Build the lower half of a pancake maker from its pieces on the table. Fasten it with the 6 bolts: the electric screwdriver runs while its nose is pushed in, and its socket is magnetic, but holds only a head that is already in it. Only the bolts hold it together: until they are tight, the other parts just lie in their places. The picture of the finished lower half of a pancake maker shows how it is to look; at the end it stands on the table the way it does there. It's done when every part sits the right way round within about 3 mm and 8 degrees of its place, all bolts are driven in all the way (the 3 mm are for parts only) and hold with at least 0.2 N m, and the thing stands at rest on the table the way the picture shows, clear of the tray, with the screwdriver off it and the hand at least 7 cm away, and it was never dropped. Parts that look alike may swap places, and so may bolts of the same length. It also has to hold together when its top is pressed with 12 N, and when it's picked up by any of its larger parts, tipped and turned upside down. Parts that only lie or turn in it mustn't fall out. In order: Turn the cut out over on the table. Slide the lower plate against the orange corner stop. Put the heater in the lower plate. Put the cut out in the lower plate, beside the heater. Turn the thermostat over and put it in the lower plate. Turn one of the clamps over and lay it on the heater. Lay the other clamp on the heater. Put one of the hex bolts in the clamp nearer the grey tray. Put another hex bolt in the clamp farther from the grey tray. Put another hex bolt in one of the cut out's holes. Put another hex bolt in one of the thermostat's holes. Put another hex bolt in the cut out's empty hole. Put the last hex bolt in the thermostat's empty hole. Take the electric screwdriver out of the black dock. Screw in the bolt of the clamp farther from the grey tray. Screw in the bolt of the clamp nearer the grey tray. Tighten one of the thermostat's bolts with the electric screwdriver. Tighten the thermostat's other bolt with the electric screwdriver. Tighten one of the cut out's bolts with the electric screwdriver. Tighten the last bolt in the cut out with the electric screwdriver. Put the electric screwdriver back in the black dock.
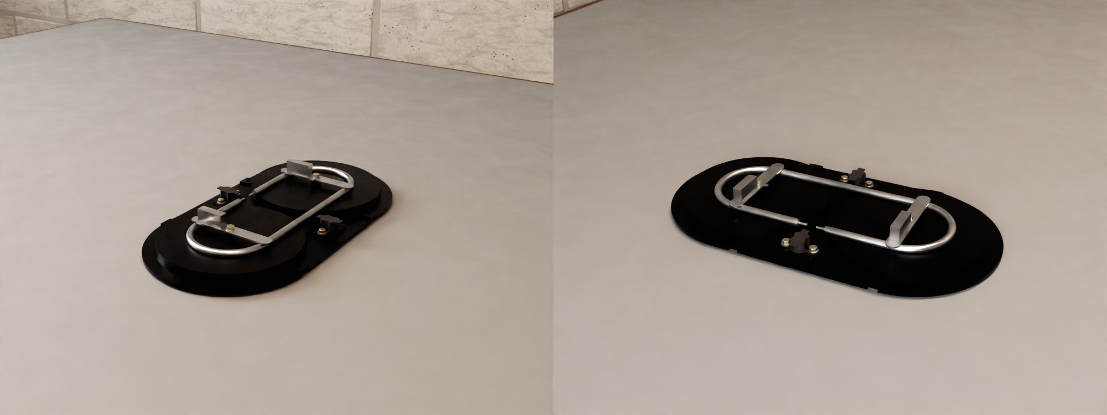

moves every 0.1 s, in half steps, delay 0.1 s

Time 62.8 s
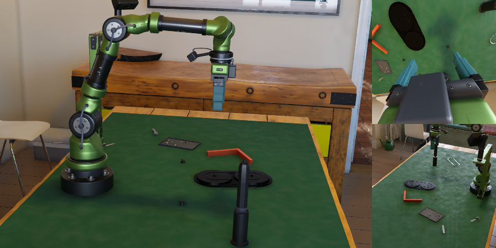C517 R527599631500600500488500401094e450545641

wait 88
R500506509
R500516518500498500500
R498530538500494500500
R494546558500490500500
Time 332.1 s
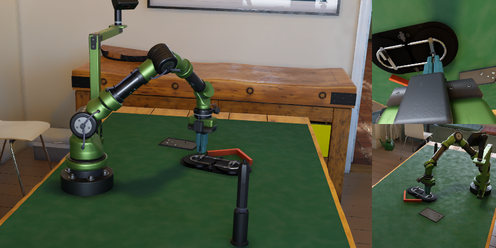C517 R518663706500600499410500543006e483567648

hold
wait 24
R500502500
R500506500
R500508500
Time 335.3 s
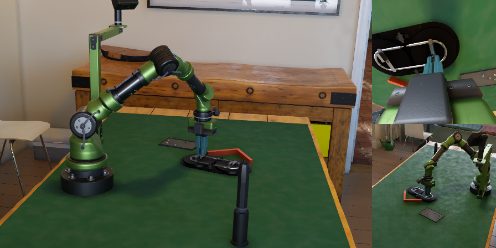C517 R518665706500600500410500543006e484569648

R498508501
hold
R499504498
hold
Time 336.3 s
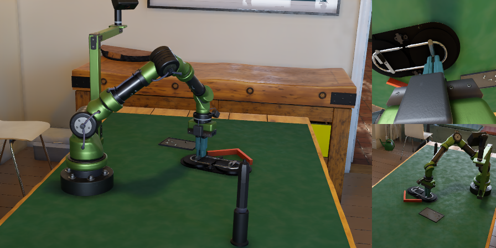C517 R518666706500600500410500543006e485569648

hold
hold
hold
hold
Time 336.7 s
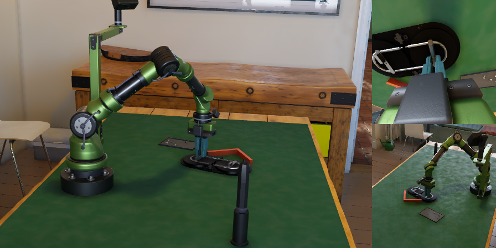C517 R518666706500600500410500543011e485569648

hold
hold
hold
hold
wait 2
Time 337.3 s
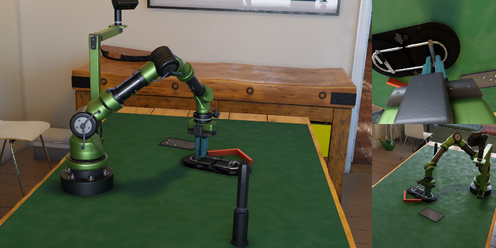C517 R518666706500600500410500543011e485569648

hold
hold
hold
hold
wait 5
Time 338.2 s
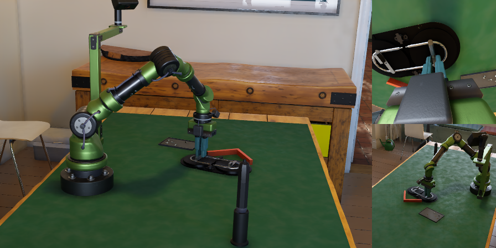C517 R518666706500600500410500543011e485569648

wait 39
R500494500
R501486502
R496478511501494502500
R486474522504486503504
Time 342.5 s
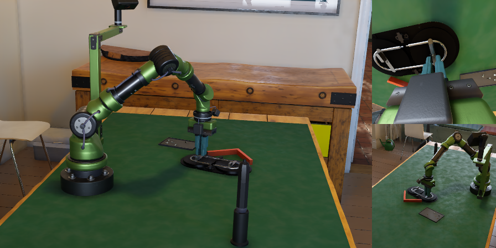C517 R518664706499600500409500543011e484569648

R470476545509474505500
R456482565515462508500e509512505
R449488579518452509500
R445494586521446508500
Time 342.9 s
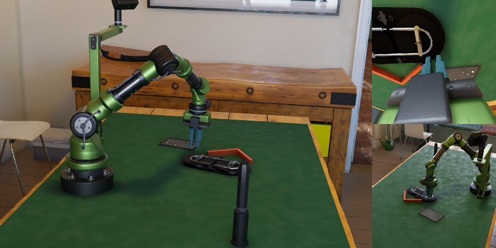C517 R511660717494600507402493521015e484569649

R442498587525444506497
R443500585527446505500e524538518
R440500584527446505500
R437500583528446502500
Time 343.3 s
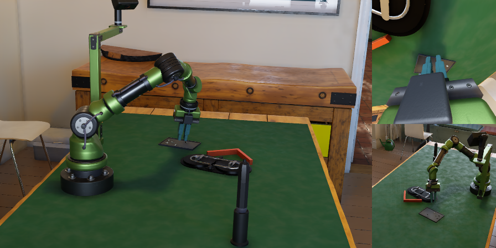C517 R498659735484597520403488479012e488575653

R440502579529450500500
R449508575528456498500
R460520561523466498500
R472530544517476499500e517544521
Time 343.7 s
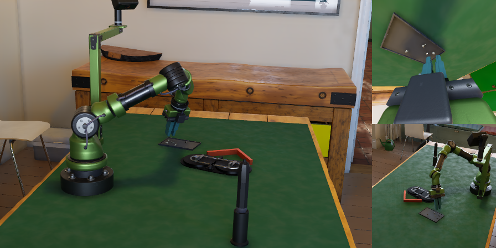C517 R486661752475592531417496445012e492583659

R485530525509488500500
R495524509
R500514500
hold
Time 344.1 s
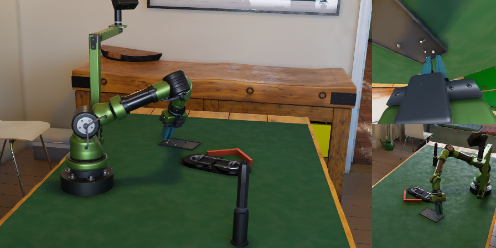C517 R484666756473590534422500438012e494590663

hold
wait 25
R500504500
R502510499
R499516498500498500500
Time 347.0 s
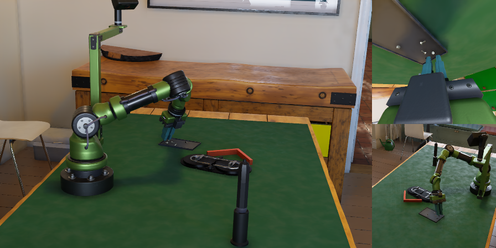C517 R484667756473590534421500438012e494590663

R497516499
R497510499
R500504500
hold
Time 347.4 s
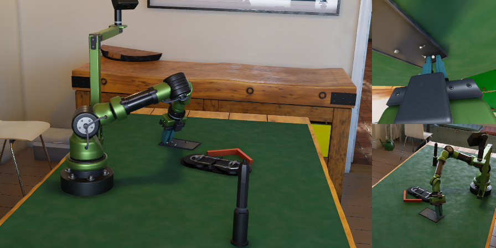C517 R483670756472590534422500437012e495592663

R500500500500500500488
R500500500
hold
hold
hold
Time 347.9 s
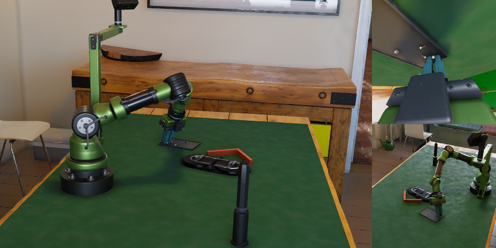C517 R483670756472590534422500437006e495592663

hold
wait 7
R500496500
R500492500
R508488494497496495500
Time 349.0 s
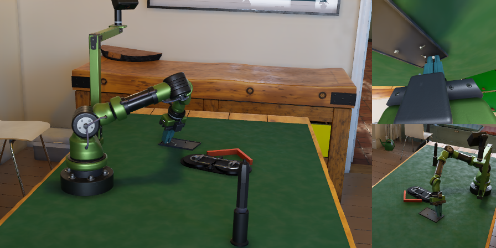C517 R483669756472590534422500437006e495591663

R522484485493488486500
R542486476486478476500
R562494467480468467500e482474522
R574500461474460464500
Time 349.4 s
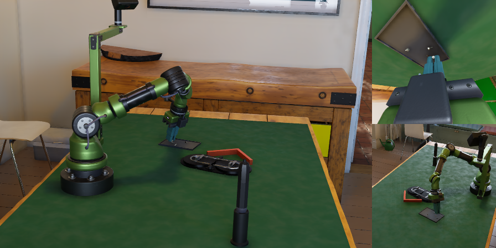C517 R490666752481595525430505429006e493587664

R579504456469456462500
R572508460471460467500
R558512468475470476500
R536514478483480484500
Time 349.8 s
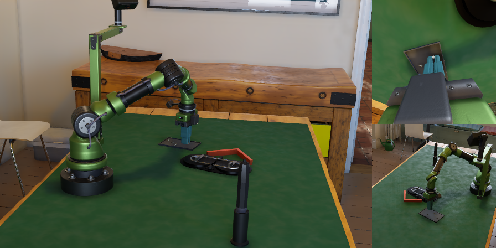C517 R506668744501600503455503411006e488583671

R518512491492490493500
R505508497
Re504508498
R500502500
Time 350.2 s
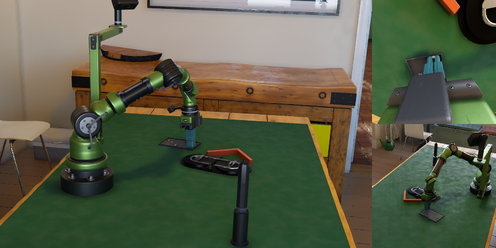C517 R509670742506600497462500408006e487583673

hold
R500500500499500498500
hold
hold
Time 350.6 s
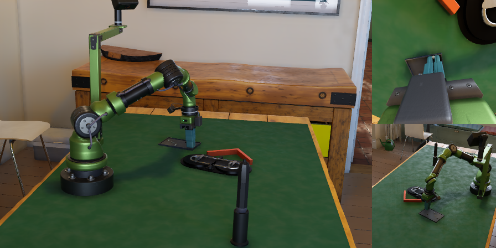C517 R509670742507600497461500408006e488584673

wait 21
R500502500
R502504499
R501504497
R500502500500500500514
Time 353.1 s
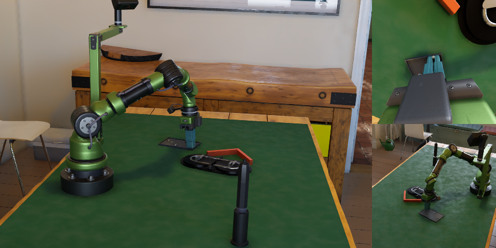C517 R509670742507600497461500408006e488584673

R500502500500500500506
hold
hold
hold
hold
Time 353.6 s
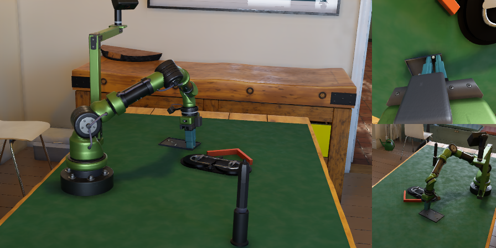C517 R509670742507600497461500408018e488584673

hold
hold
hold
hold
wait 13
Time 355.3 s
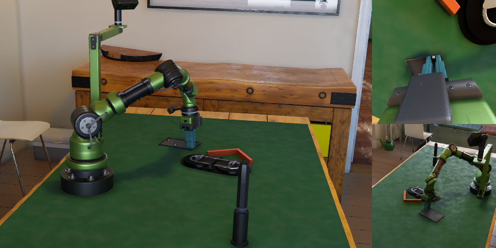C517 R509670742507600497461500408012e488584673

hold
hold
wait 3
R500502500501500502500
R500500500504500509500
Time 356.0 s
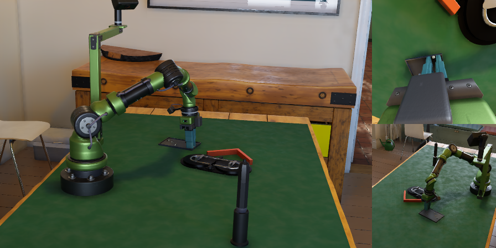C517 R509670742507600497461500408012e488584673

R500498500509500518500
R500498500511500528500
R500496500514500535500
R500496500516500539500
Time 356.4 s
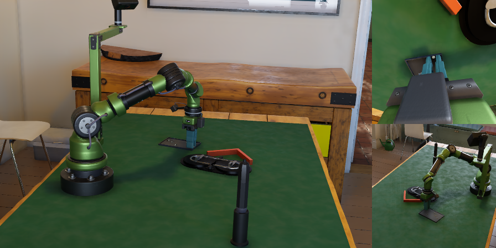C517 R509670742495600502461500408012e490587670

R500496500518500542500
R502496499519500544500e525560482
R502496499519500544500
R502496499519500544500
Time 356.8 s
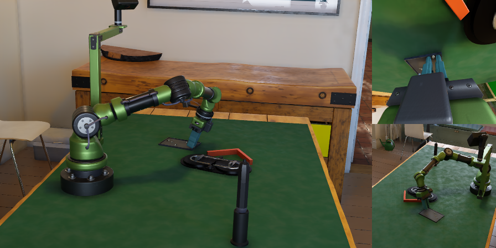C517 R509669741464592514462499408012e496597666

R502496499519498544500
R502498499519498540500
R502498499517500536500
R500498500514500533500
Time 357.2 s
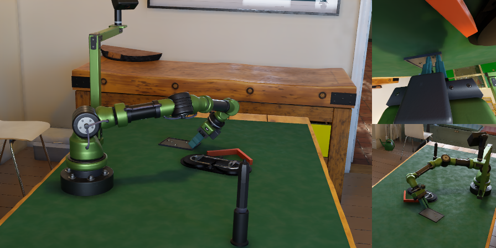C517 R510668741437574525462500407012e498610667

R500500500511500528500
R499500503508500516500
R501500502503500505488
R500500500
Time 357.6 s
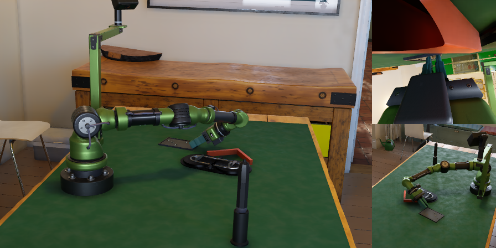C517 R510667741424557531462500407012e497619672

hold
R500500500
hold
hold
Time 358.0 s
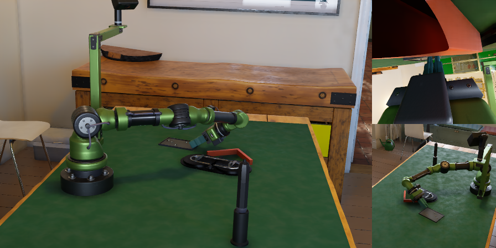C517 R510668741424557531462500407006e497619672

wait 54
R500496500
R502490499
R504480498498500501500
R504468494496502500500
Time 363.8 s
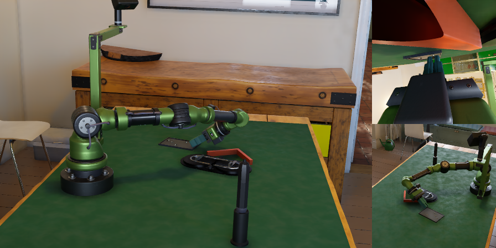C517 R510666741424557531462500407006e497618672

R510460484488508497500
R521460475477516493500
R531472463466526489500
R536486450456536486500e508446446
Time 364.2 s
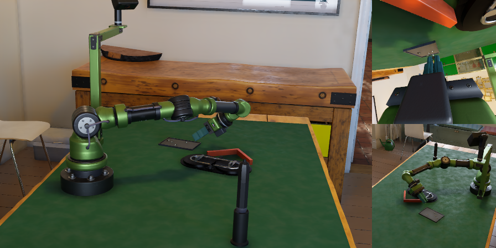C517 R513658737429563530454490412006e498611669

R541498441450544484500
R545504437451550481500
R550504432453554480500
R549502430458556480500
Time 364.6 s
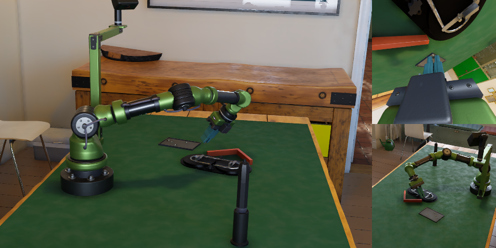C517 R522658725448581525426471439006e498599657

R550504432461558479500
R550504432465560477500e483450459
R550504432468562475500
R550506432473564475500
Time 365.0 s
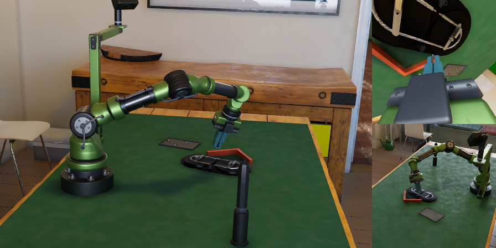C517 R533659710472594518405475485006e495587648

R549508435479562474500
R549510439484558475500
R541510447488548479500e485478483
R530510460493536486500
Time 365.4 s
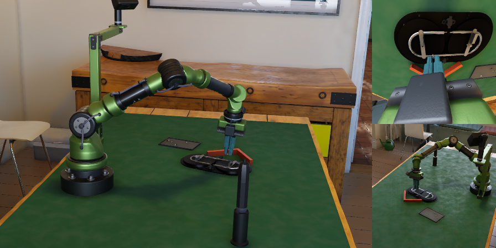C517 R544661697497599511405494530006e491578642

R517510474496522491500
R508508489497510495500
R503506496
hold
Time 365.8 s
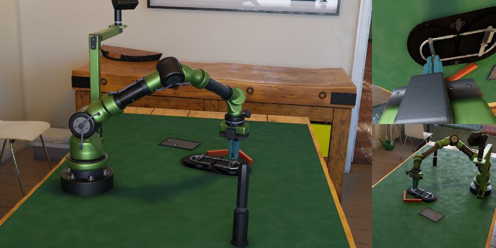C517 R547663692504600508410500543006e490576640

hold
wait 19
R502504499
R503508501
R502510499
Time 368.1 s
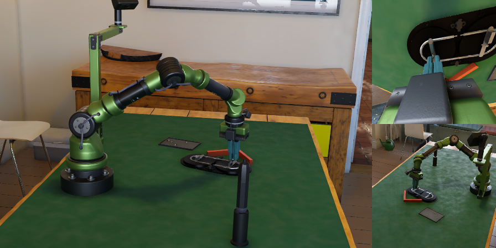C517 R547663692504600508410500543006e490576640

R500510500
R500508500
R500508500
R500508500
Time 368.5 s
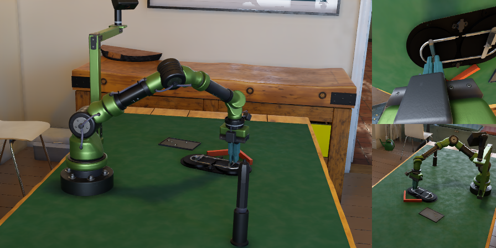C517 R547665692504600508410500543006e490577640

R499508503
hold
hold
hold
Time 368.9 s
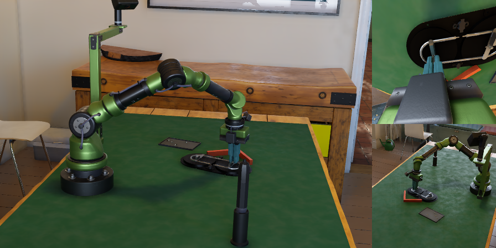C517 R547666692504600508410501543006e491578641

hold
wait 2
R501500502
R501494502
R503492501
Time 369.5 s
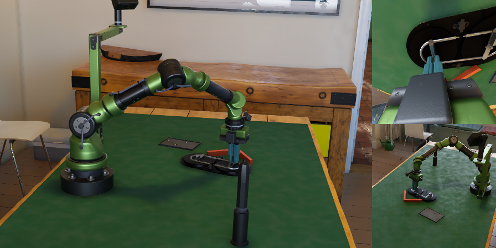C517 R547666692504600508410500543006e491578641

hold
hold
hold
hold
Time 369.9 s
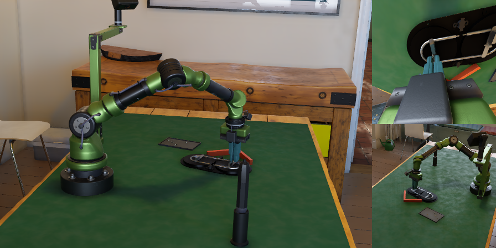C517 R548665692504600508410500543006e490578641

hold
hold
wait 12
R498500501
R497502499
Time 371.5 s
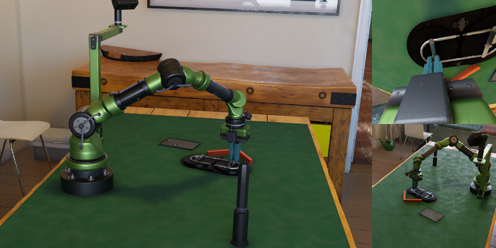C517 R548665692504600508410500543006e490578641

R497502499
R498502501500502500500
R498502501
R498504501
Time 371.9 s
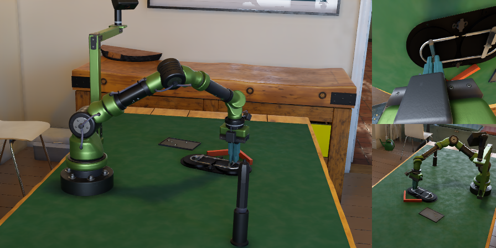C517 R547665692504600508410500543006e490577641

R500508500
R500510500
hold
hold
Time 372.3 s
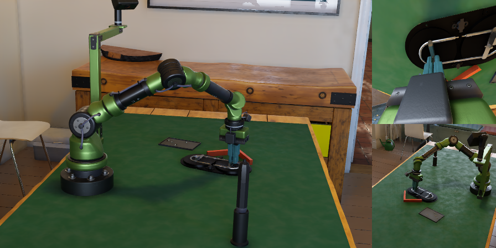C517 R547666692504600508410500544006e491578641

hold
hold
hold
R503500501500500500514
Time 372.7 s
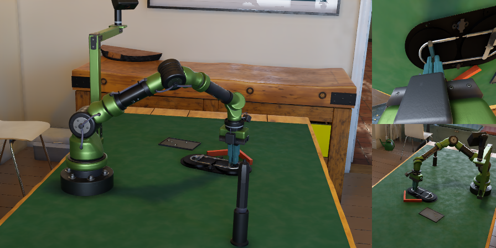C517 R547667692504600508410500544006e491578641

R503500501500500500505
hold
R500500500
hold
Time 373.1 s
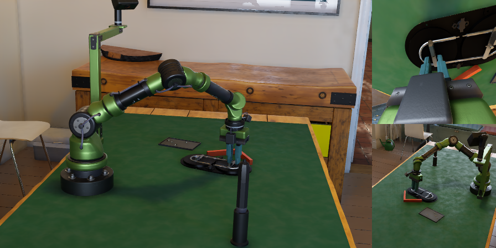C517 R547667692504600508410500544020e491578641

hold
hold
hold
hold
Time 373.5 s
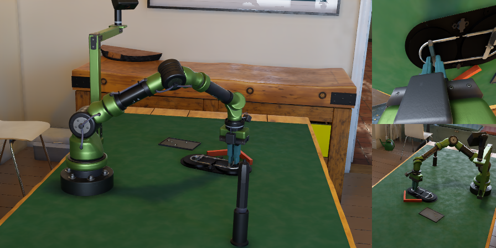C517 R547667692504600508410500544011e491578641

hold
hold
hold
hold
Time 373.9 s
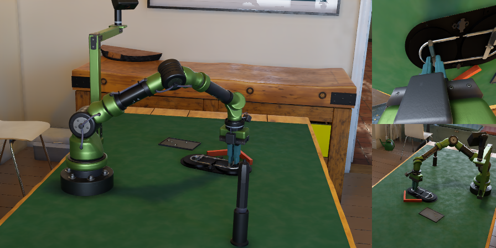C517 R547667692504600508410500544011e491578641

hold
hold
hold
hold
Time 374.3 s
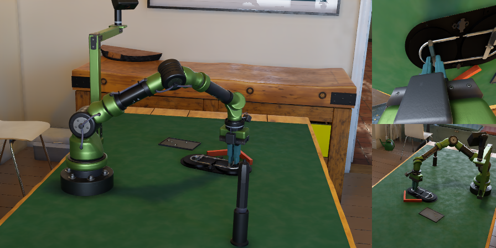C517 R547667692504600508410500544011e491578641

hold
hold
hold
hold
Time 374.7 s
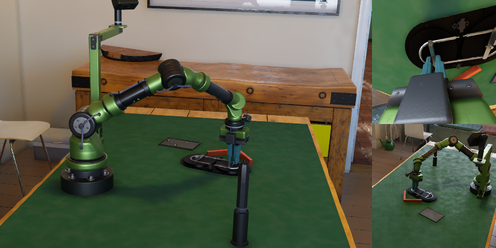C517 R547667692504600508410500544011e491578641

hold
hold
hold
hold
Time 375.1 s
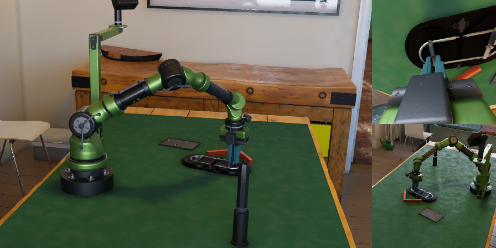C517 R547667692504600508410500544011e491578641

hold
hold
hold
hold
